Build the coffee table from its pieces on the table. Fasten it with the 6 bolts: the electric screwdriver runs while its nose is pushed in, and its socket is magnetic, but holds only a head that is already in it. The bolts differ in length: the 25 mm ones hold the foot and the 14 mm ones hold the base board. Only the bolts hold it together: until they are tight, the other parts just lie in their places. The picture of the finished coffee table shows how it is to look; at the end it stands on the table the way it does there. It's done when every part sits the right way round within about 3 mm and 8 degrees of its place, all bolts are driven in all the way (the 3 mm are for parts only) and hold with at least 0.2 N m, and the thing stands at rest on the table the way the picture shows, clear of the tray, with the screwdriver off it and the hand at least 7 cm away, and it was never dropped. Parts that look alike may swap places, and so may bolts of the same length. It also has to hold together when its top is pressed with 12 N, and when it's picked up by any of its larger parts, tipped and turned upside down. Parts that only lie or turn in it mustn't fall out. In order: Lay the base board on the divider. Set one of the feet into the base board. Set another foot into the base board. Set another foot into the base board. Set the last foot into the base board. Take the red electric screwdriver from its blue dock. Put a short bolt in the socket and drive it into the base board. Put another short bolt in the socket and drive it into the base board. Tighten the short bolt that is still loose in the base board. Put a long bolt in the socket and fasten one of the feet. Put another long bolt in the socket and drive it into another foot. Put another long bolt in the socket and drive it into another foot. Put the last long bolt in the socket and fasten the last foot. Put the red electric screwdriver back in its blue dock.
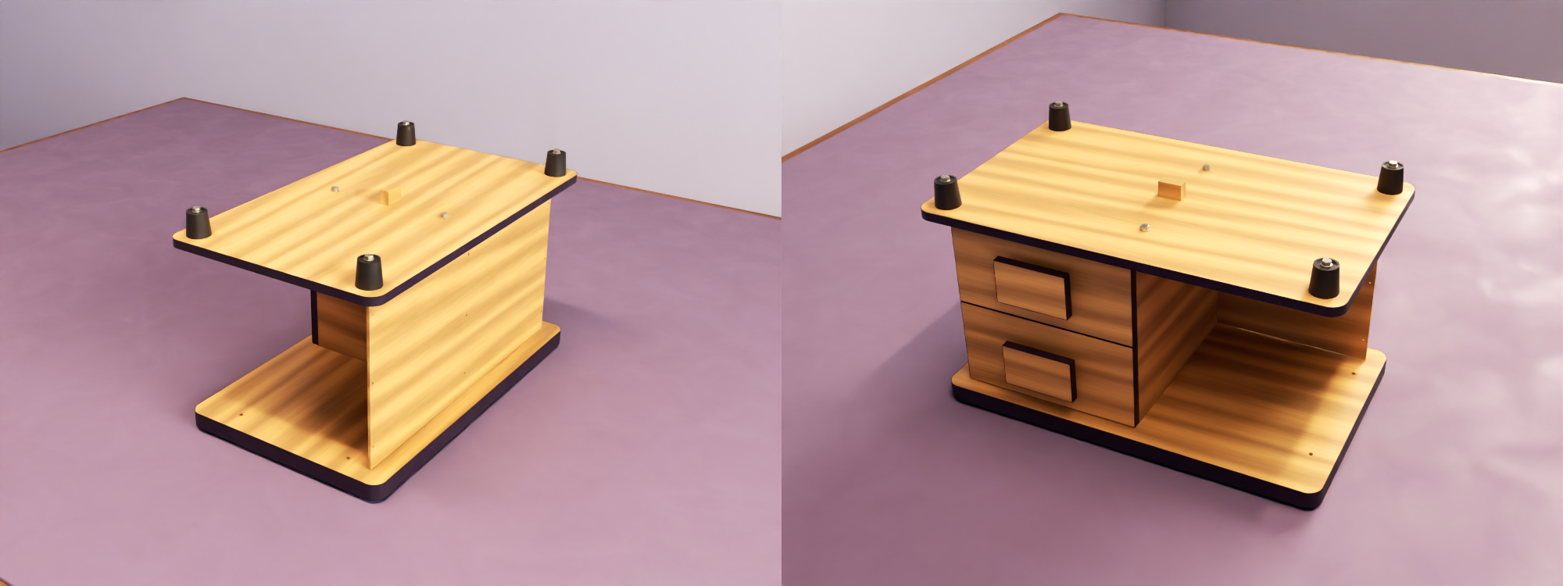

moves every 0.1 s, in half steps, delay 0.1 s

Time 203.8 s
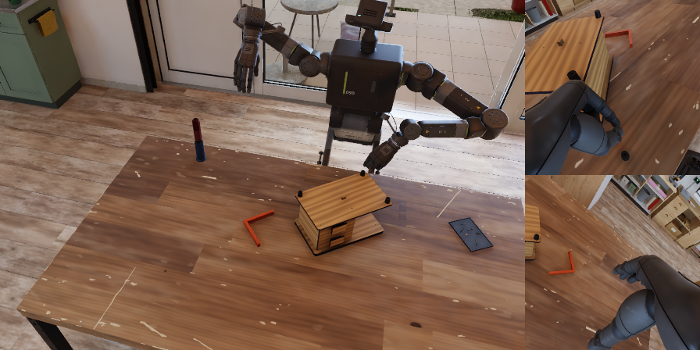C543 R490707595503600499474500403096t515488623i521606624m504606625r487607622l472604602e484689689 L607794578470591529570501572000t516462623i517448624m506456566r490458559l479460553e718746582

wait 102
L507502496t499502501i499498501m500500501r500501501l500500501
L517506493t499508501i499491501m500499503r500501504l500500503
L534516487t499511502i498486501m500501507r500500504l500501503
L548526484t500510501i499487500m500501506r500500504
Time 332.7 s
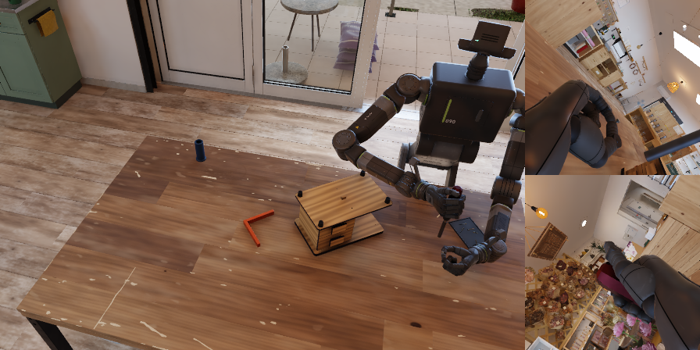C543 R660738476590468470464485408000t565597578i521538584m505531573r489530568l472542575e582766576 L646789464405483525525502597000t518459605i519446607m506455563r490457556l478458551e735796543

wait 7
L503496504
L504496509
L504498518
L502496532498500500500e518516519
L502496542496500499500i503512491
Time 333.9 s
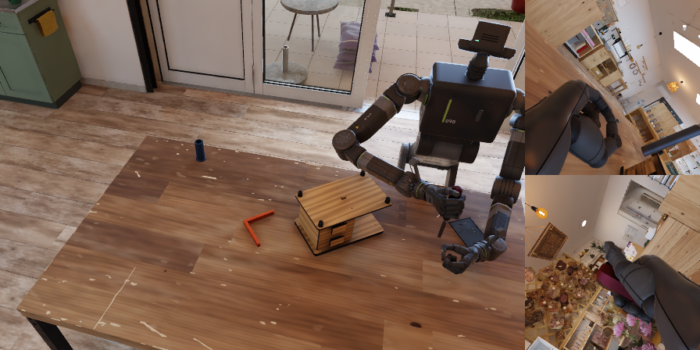C543 R660738476590468470464485408000t565597578i521538584m505531573r489530568l472542575e582766576 L646789469405483525525503597000t518459605i519446607m506455563r490457556l478458551e737798545

L503496546496500499500
L501496547496500501500
L502498538496500501500
L502498528
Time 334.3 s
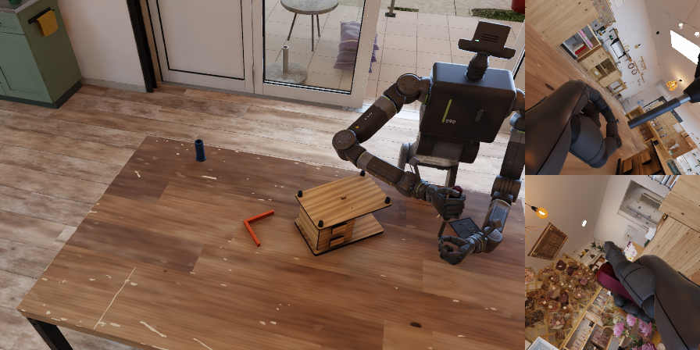C543 R660738476590468470464485408000t565597578i521538584m505531573r489530568l472542575e582766576 L646789476405484525525505597000t518459605i519446607m506455563r490457556l478458551e741802552

L503498516
L503498505
hold
hold
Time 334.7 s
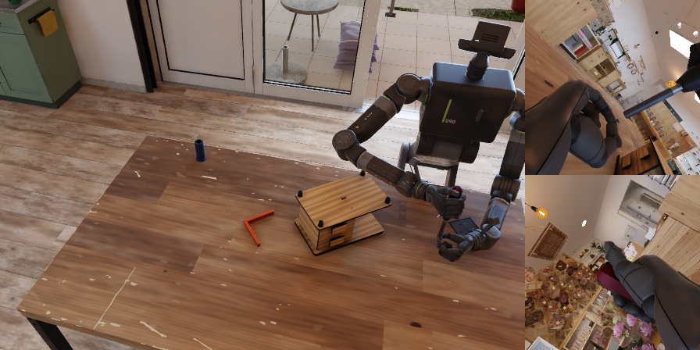C543 R660738476590468470464485408000t565597578i521538584m505531573r489530568l472542575e582766576 L647789478405484526525505597000t518459605i519446607m506455563r490457556l478458551e741803553

hold
hold
hold
hold
hold
R502496502
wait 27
Lt501489493
L502496502
L504494499
L504490499
L504486499
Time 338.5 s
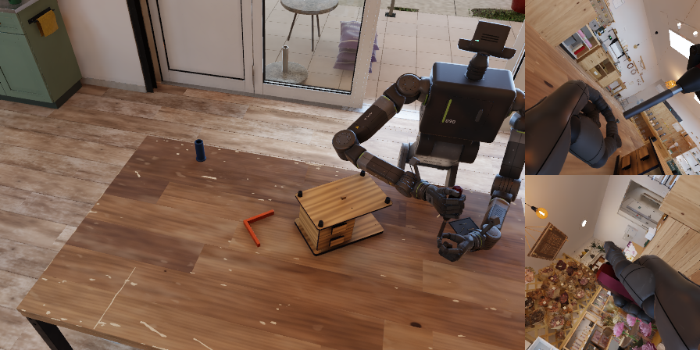C543 R660738476590468470464485408000t565597578i521538584m505531573r489530568l472542575e582766576 L647789478405484526525505597000t518459605i519446607m506455563r490457556l478458551e742802553

L502486500
L500488500
L500490502
L501490504
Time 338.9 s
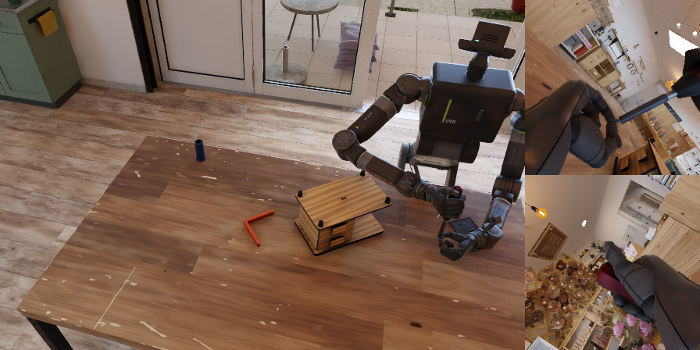C543 R660738476590468470464485408000t565597578i521538584m505531573r489530568l472542575e582766576 L647786477405484526525505597000t518459605i519446607m506455563r490457556l478458551e742802552

L501488504
L500488502
L500486502
L500486502
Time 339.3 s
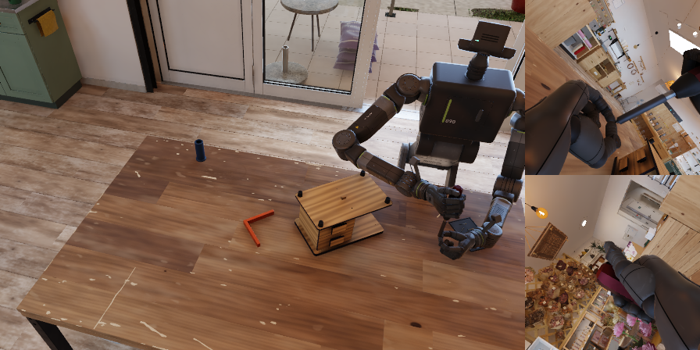C543 R660737476590468470464485408000t565597578i521538584m505531573r489530568l472542575e582766575 L646786478405484526525505597000t516459605i519446607m506455563r490457556l478458551e743802552

L500488502
L500488502
L498488502
hold
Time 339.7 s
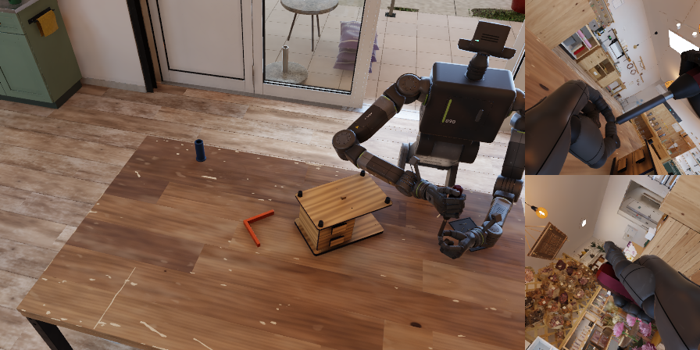C543 R660737476590468470464485408000t565597578i521538584m505531573r489530568l472542575e582766575 L646784478405484526525505597000t516459605i519446607m506455563r490457556l478458551e743802551

L502490502
hold
L502492502
Ri500498495 Lt503489493
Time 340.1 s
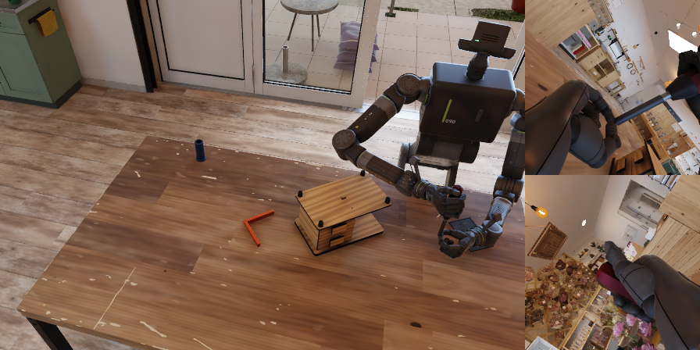C543 R660737476590468470464485408000t565597578i521538584m505531572r489530568l472542574e582766575 L646784478405484526525505597000t517459605i519446607m506455563r490457556l478458551e743802551

hold
Rl500499498
hold
hold
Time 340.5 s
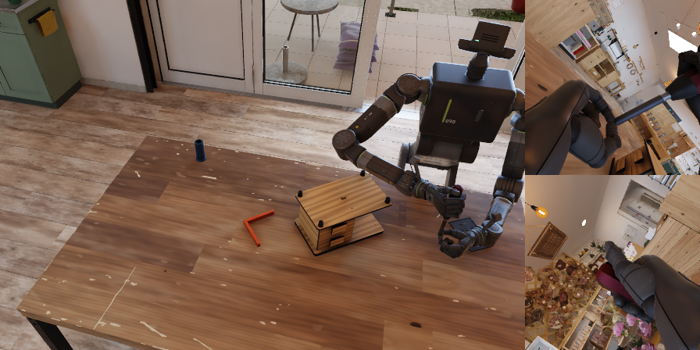C543 R660737476590468470464485408000t565597578i521537584m505531572r489530568l472541574e582766575 L646784478405484526525505597000t517459605i519446607m506455563r490457556l478458551e743802551

Ri500498495r500501495l501499497
Rm500501493
hold
Ri500498495
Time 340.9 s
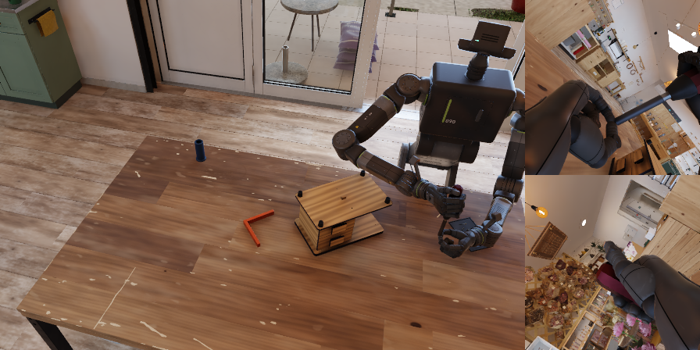C543 R660737476590468470464485408000t565597578i521537584m506531572r490529567l472541574e582766575 L646784478405484526525505597000t517459605i519446607m506455563r490457556l478458551e743802551

Rr499501495
L502496502t501494497i501506496
L500498502t500500501i500501500
Ri500498495 L500500502t500501500i500499500
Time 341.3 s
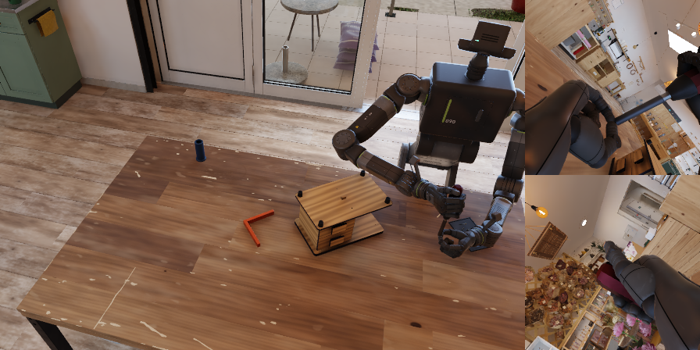C543 R660737476590468470464485408000t565597578i521537584m506530572r489529567l472541574e582766575 L646784478405484526525505597000t517459605i519446607m506455563r490457556l478458551e743802551

L502500502t500502500i500498500
Lt500503500i500498500
L502498502t501504500i500497499
L510498498t500506501i499495500m500501504r500502504l500501503
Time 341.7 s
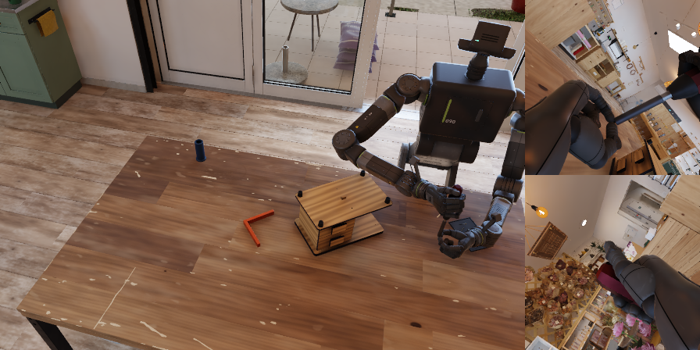C543 R660737476590469470464485408000t565597578i521537583m506530572r489529567l472541574e582766575 L646784478405484526525505597000t517461605i519444607m506455563r490457556l478458551e742802551

Rr500501495 L524498495t500505501i499494500m500502507
L539498490t500504501m500502507r500502507l501502506
Rm500501493 L549502488i500499501m500500506r500500504l500501503
L543500489m500499504r500500504l500500503
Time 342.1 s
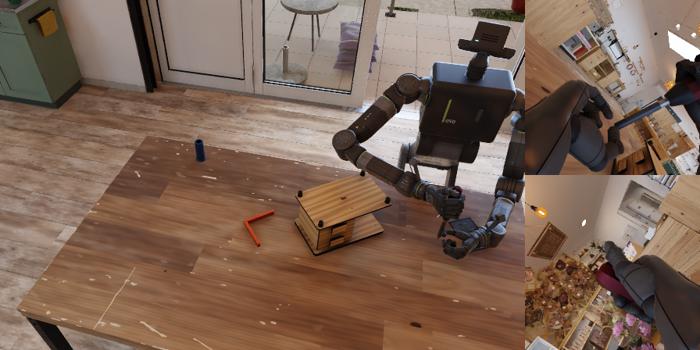C543 R660738476590468470464485408000t565597578i521536583m506530572r489529567l472541574e582766576 L651784476405484526525505597004t517467606i518437607m506457570r490459561l479460556e746802551

Lm500500502l500500502
Ri500498495 Lm500500502r500500502
L500498502r500501502l501501502
hold
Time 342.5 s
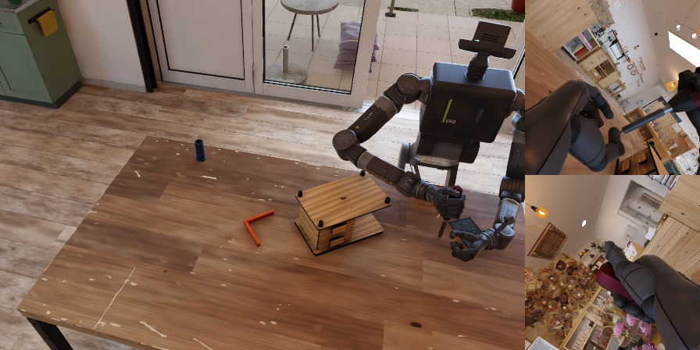C543 R660738476590468470464485408000t565597578i521536583m506530571r489529567l472540574e582766576 L655784475405484526525505597005t517468606i518438608m506457573r490459564l478460558e748802551

L502498502
Ri500498494
hold
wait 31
R497490505500502502500 L493494505499504496500
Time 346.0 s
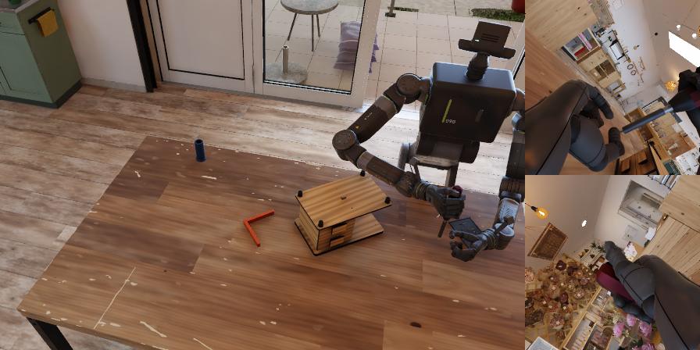C543 R660738476590468470464485408000t565597578i521536583m506530571r489529567l473540574e582766576 L655784475405484526525505597005t517468606i518438608m506457574r490460566l479461559e748802551

R489480508500506502500 L482490510496506491500
R476462513500512502500 L468480513495510483500
R465446517500518502500 L458474516493514477500e525466442
R449436520500526502500 L451462518492516471500
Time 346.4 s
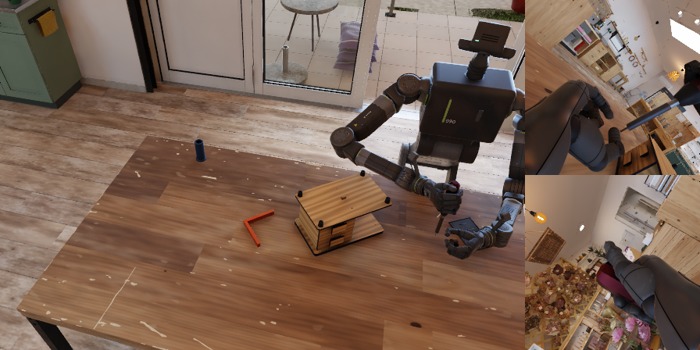C543 R655731478587468463457485411000t565597578i521536583m506530571r489529567l473540574e578760578 L649782477406496533533505594005t517468606i518438608m506457574r490460566l479461559e751798544

R438436525502532502500 L448456516490516469500
R430442526502536502500 L446452517490518469500
R426454527502538502500 L445452519488518470500
R423470525500538502500 L445456519486518470500
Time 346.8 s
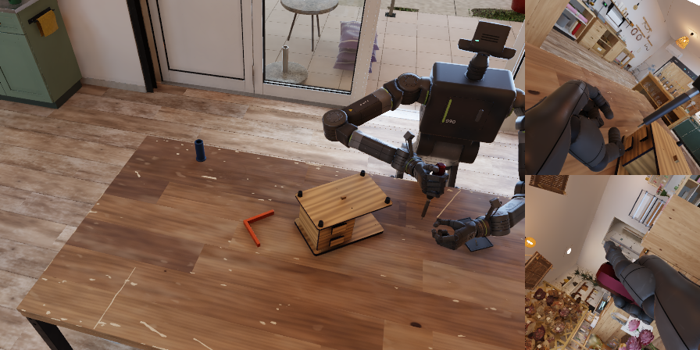C543 R640720482575469442436486425000t565597578i521536583m506530571r489529567l473540574e569745585 L637774481412519544545504589005t517468606i518438608m506457574r490460566l479461559e750786529

R426482527500538500500 L445460519486518470500
R428494527500536500500 L444466517486518470500
R429502524502536500500 L442470518484518473500
R429510524502538500500 L443484520482518473500
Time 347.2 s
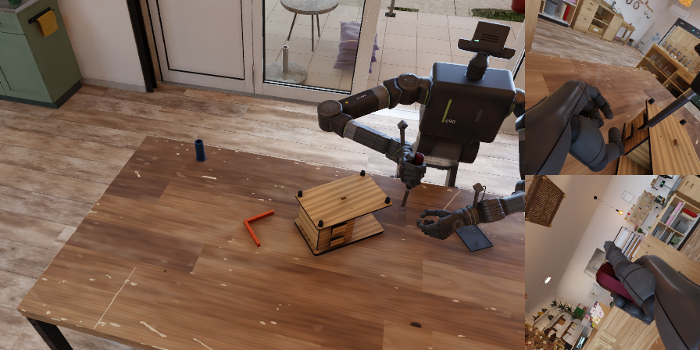C543 R621720487554470421416487447000t565597578i521536583m506530571r489529567l473540574e565742593 L624768486426543552559502581005t517468606i518438608m506457574r490460566l479461559e740773519

R430516526500538500500e493498526 L441498522480518473500
R432522526500536500500 L443512522481518475500
R431524524500538500500 L445524523481516477500
R431522524500538500500 L459528518484512481500e451460498
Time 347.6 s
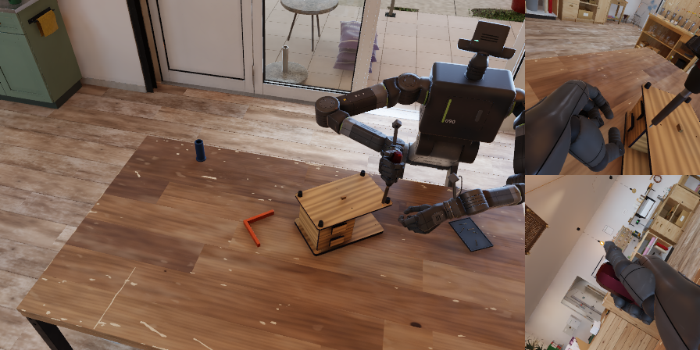C543 R607724492534470411406488469000t565597578i521536583m506530571r489529567l473540574e564743599 L614771489441560553568501574005t517468606i518438608m506457574r490460566l479461559e726763517

R429520524500538500500 L474524511489508486500
R431516524500536500500 L489512504495504493500e483480497
R433514523502536500500 L497504505498502498500
R439514520500534500500 L502498502
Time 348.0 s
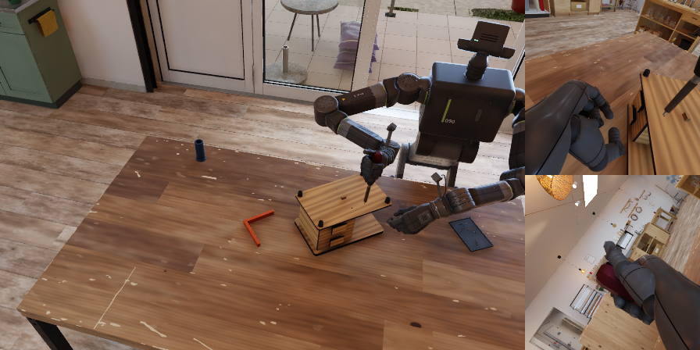C543 R588729497506471405401488498000t565597578i521536583m506530571r489529567l473540574e564744602 L610776491447567553571500571005t517468606i518438608m506457574r490460566l479461559e722758516

R446518515500530500500r500501495
R465522507500522500500e503504493
R486522503
R500516502
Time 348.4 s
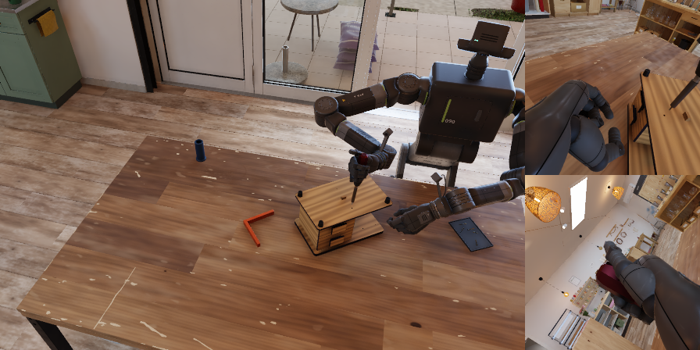C543 R581734498494470405401488510000t565597578i521536583m506530571r489529567l473540574e564745601 L610775491447567552571501571005t517468606i518438608m506457574r490460566l479461559e722758516

R504508501
R504498501502500500500
hold
hold
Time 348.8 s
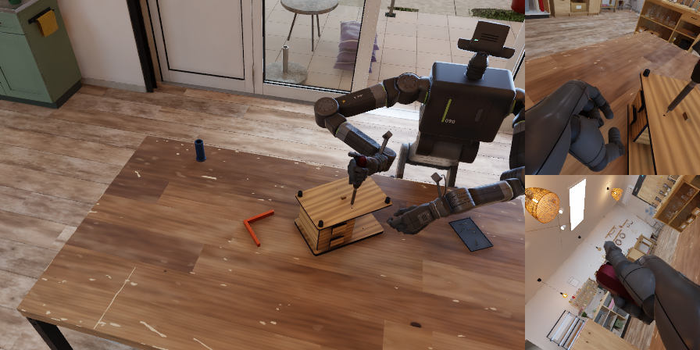C543 R581735498494471405401488510000t565597578i521536583m506530571r489529567l473540574e564746601 L610775491447567552571501571005t517468606i518438608m506457574r490460566l479461559e722758516

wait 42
R504498499
R508500498
R512502498
R508502498
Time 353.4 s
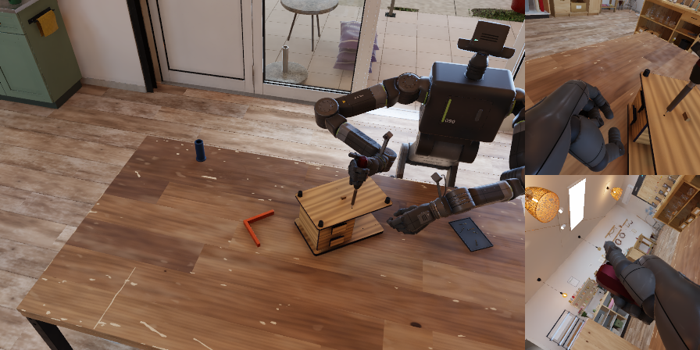C543 R582736498494471405401488510000t565597578i521536583m506530571r489529567l473540574e564746600 L610775491447567552571501571005t517468606i518438608m506457574r490460566l479461559e722758516

R504502499
R502502502
R502502502
R502502502
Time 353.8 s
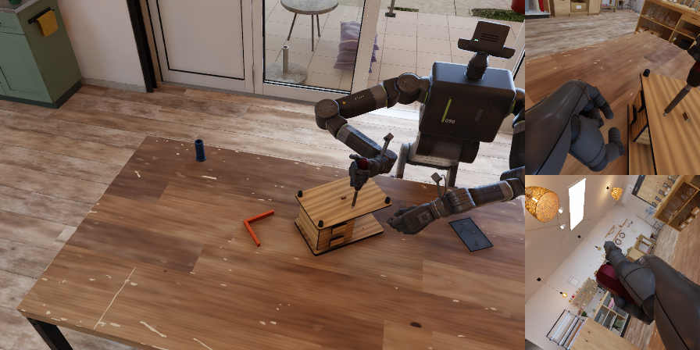C543 R582737498494471405401488510000t565597578i521536583m506530571r489529567l473540574e565747600 L610775491447567552571501571005t517468606i518438608m506457574r490460566l479461559e722758516

R502502502
R502496502
R502496500
hold
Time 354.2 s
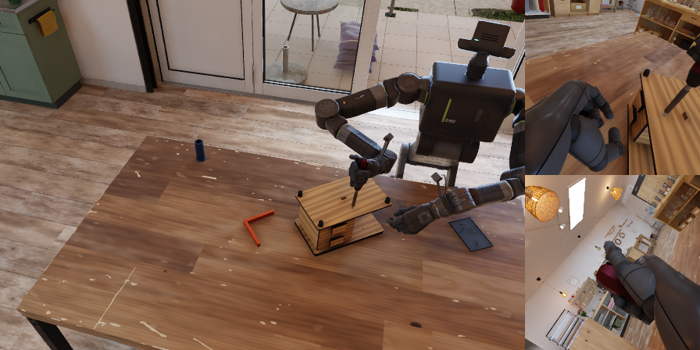C543 R582737497494471404401488510000t565597578i521536583m506530571r489529566l473540574e565747600 L610776491447567552571501571005t517468606i518438608m506457574r490460566l479461559e722758516

hold
hold
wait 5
R502494502
R502492502
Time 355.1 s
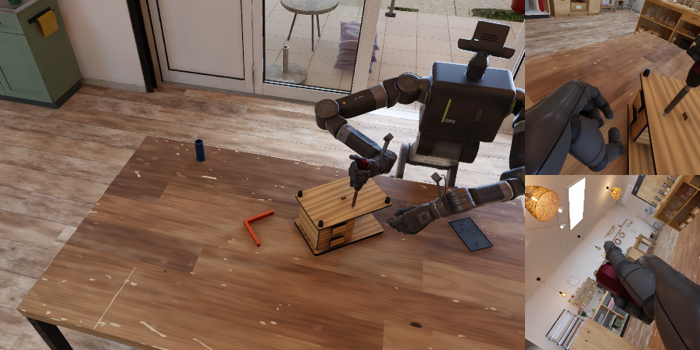C543 R582737497494471404401488510000t565597578i521536583m506530571r489529566l473540574e565747600 L610775491447567552571501571005t517468606i518438608m506457574r490460566l479461559e722758516

R502490502500500500500
R502488502
hold
R504492501
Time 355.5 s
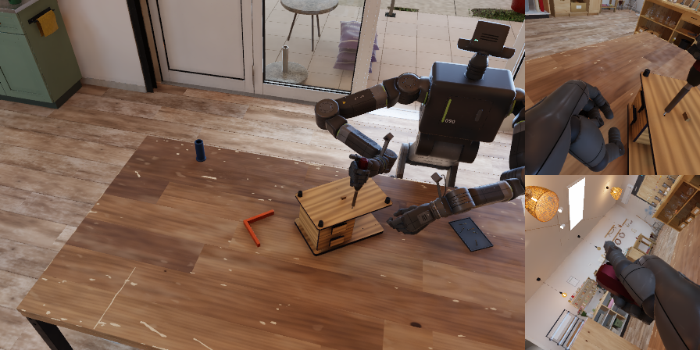C543 R582736497494471405401488510000t565597578i521536583m506530571r489529566l473540574e565747600 L610775491447567552571501571005t517468606i518438608m506457574r490460566l479461559e722758516

hold
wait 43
R503496504
R501498506
R501502506
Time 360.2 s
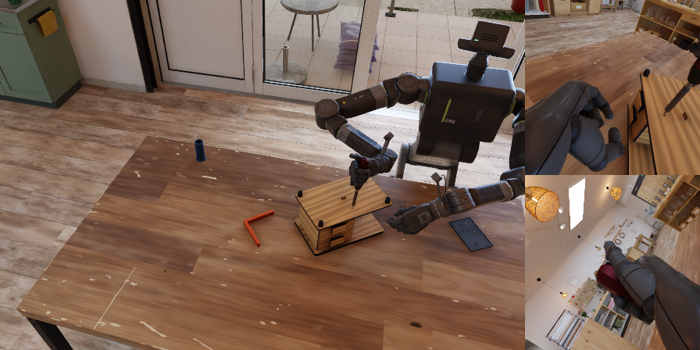C543 R582736497494471405401488510000t565597578i521536583m506530571r489529566l473540574e565747600 L610775491447567552571501571005t517468606i518438608m506457574r490460566l479461559e722758516

R503504504
R502504502
R502502502
R502502502
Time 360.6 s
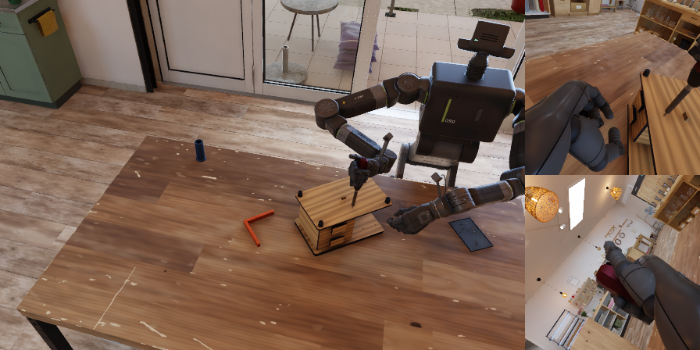C543 R582738498494471405401488510000t565597578i521536583m506530571r489529566l473540574e565747601 L610775491447567552571501571005t517468606i518438608m506457574r490460566l479461559e722758516

R503502504
R503502504
R505502503
R504502501
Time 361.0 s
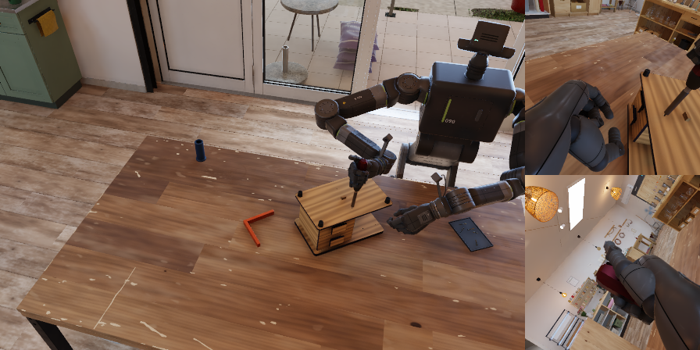C543 R582739498494471405401488510000t565597578i521536583m506530571r489529566l473540574e565748601 L610775491447567552571501571005t517468606i518438608m506457574r490460566l479461559e722758516

R504502501
R502502502
R502496502
hold
hold
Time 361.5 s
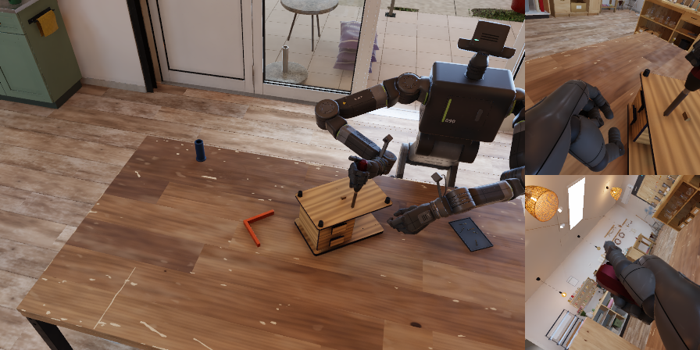C543 R582739498494471404401488510000t565597578i521536583m506530571r489529566l473540574e565748601 L610776491447567552571501571005t517468606i518438608m506457574r490460566l479461559e722758516

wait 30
R502500502
R502504502
R502508502
hold
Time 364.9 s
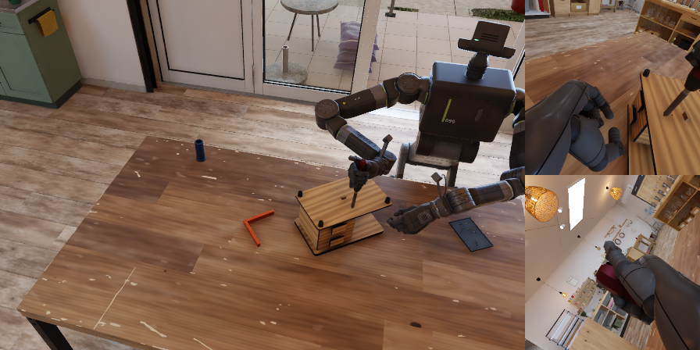C543 R582740498494471405401488510000t565597578i521536583m506530571r489529566l473540574e565748601 L610775491447567552571501571005t517468606i518438608m506457574r490460566l479461559e722758516

R500508502
hold
hold
R502506502
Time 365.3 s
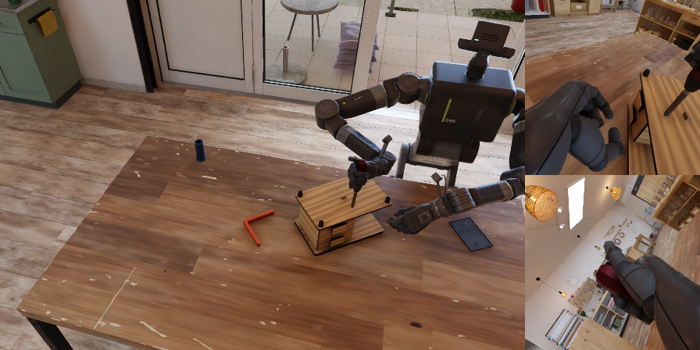C543 R582740498494471404401488510000t565597578i521536583m506530571r489529567l473540574e565748601 L610775491447567552571501571005t517468606i518438608m506457574r490460566l479461559e722758516

hold
hold
hold
hold
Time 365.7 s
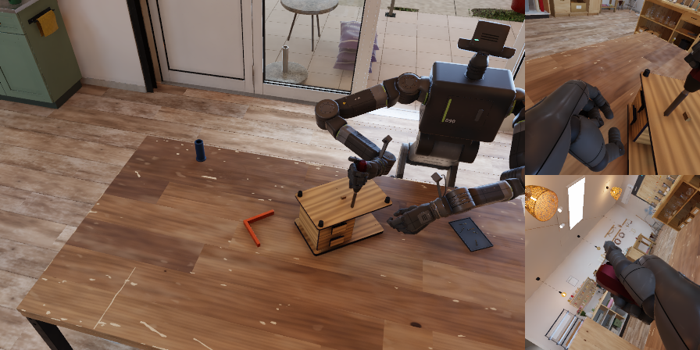C543 R582740498494471404401488510000t565597578i521536583m506530571r489529566l473540574e565748601 L610775491447567552571501571005t517468606i518438608m506457574r490460566l479461559e722758516

R502506502
hold
hold
hold
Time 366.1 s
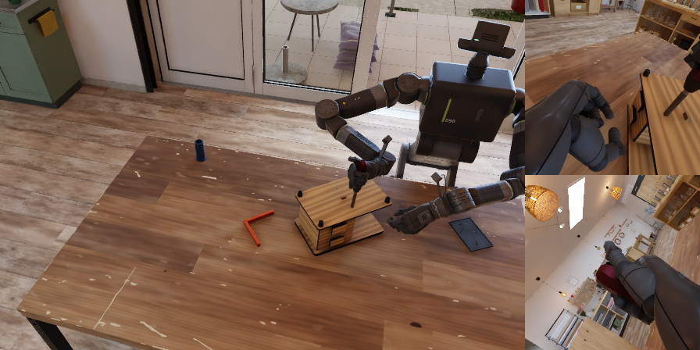C543 R582740498494471404401488510000t565597578i521536583m506530571r489529566l473540574e565748601 L610775491447567552571501571005t517468606i518438608m506457574r490460566l479461559e722758516

R502506502
hold
hold
hold
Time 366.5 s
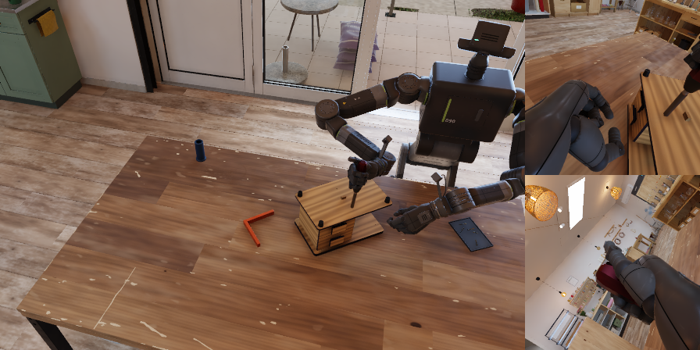C543 R582741498494471404401488510000t565597578i521536583m506530571r489529566l473540574e565748601 L610775491447567552571501571005t517468606i518438608m506457574r490460566l479461559e722758516

R504506501
hold
R502506500
R502506500
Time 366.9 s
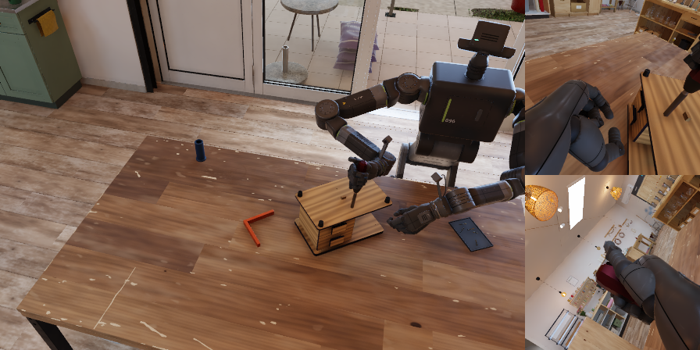C543 R582741498494471404401488510000t565597578i521536583m506530571r489529566l473540574e565748601 L610775491447567552571501571005t517468606i518438608m506457574r490460566l479461559e722758516

hold
hold
hold
hold
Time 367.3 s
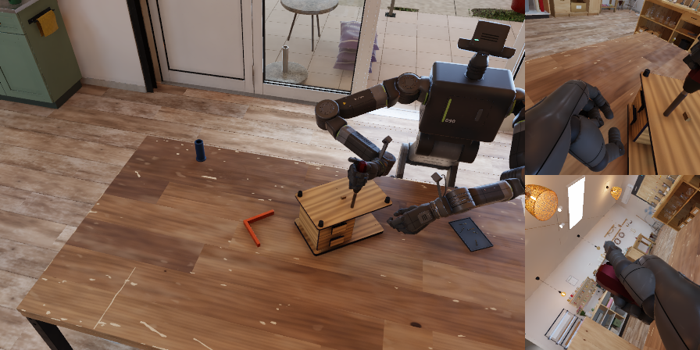C543 R582741498494472404401488510000t565597578i521536583m506530571r489529566l473540574e565748601 L610775491447567552571501571005t517468606i518438608m506457574r490460566l479461559e722758516

hold
Re544634538
hold
Rm500501493
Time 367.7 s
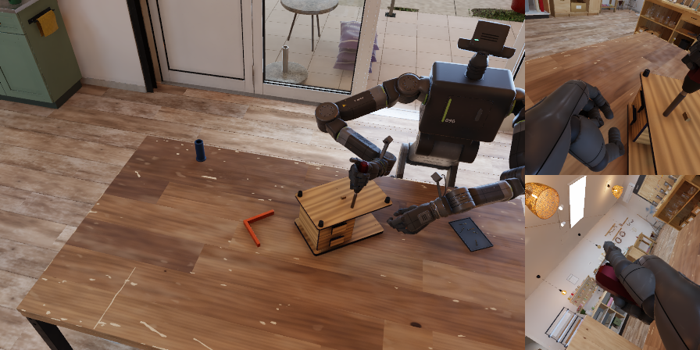C543 R583741497496473404401487508000t565596578i521535583m506530571r489529566l473540574e568758604 L610775491447567552571501571005t517468606i518438608m506457574r490460566l479461559e722758516

R493504507
R501500504
R503496504r499501495
R501490504
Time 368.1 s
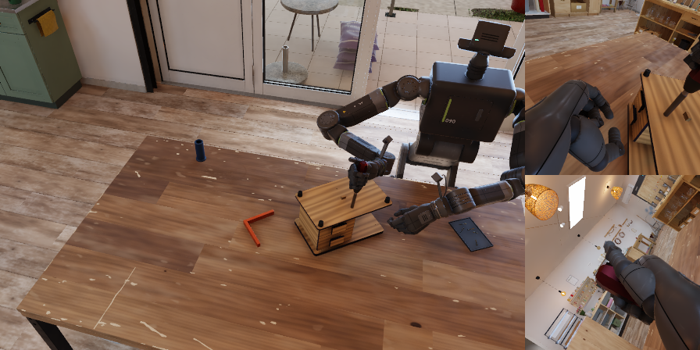C543 R582741498494472404401488510000t565597578i521535583m506529571r489528566l473540574e570764606 L610775491447567552571501571005t517468606i518438608m506457574r490460566l479461559e722758516

R503482504
R505464503
R505446505
R505440503
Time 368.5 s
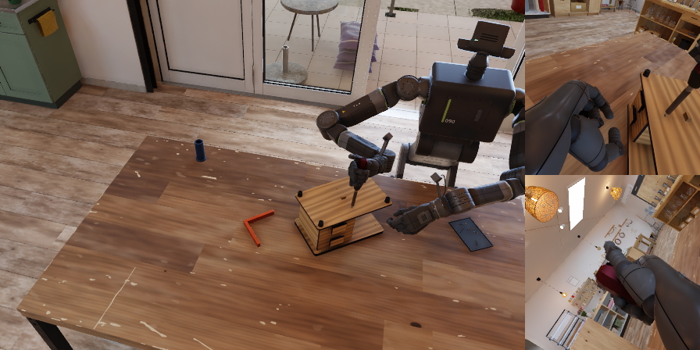C543 R582735499494471405401488510000t565597578i521535583m506529570r489528566l473540574e570763605 L610775491447567552571501571005t517468606i518438608m506457574r490460566l479461559e722758516

R502440502
R502454500
R504472501
R504484501
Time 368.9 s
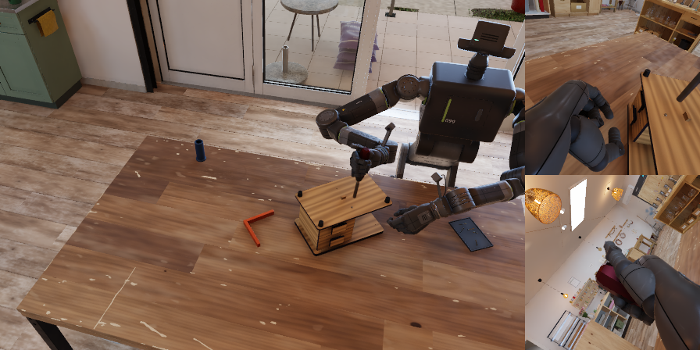C543 R582726498494471405401488510000t565597578i521535583m506529570r489528566l473540574e569761603 L610775491447567552571501571005t517468606i518438608m506457574r490460566l479461559e722758516

hold
hold
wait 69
Lt500504506i498495507
Lt500517515i497481516
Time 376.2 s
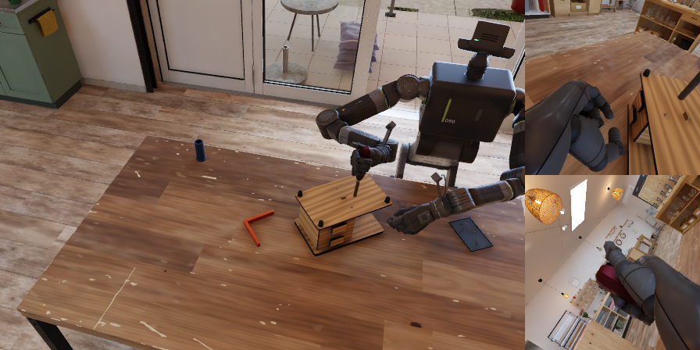C543 R582725498494471405401488510000t565597578i521535583m506529570r489528566l473540574e569761603 L610775491447567552571501571006t517468608i518437610m506457574r490460566l479461559e722758516

Lt501532517i497466515
Lt499536511i499465507
Lt499528502i501479500
Lt498514498i501490498
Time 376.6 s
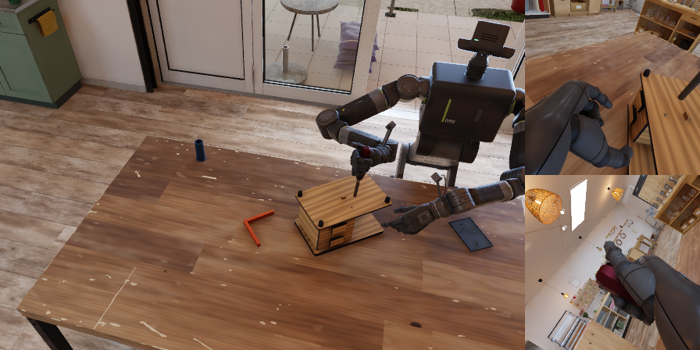C543 R582725498494471405401488510000t565597578i521535583m506529570r489528566l473540574e569761603 L610775491447567552571501571064t517507625i515398625m506457574r490460566l479461559e722758516

Lt498506498
hold
Lt499501500
hold
